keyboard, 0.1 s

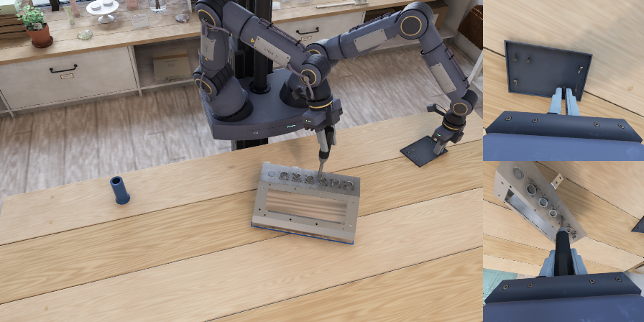R 241 824 801, 26 93 -27, 72 0 69, 28. L 711 1074 1012, -1 100 0, 82 0 57, 7. Base. Camera 1092, 0 75 67, 100 1 0

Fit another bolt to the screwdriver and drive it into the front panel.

R> x28
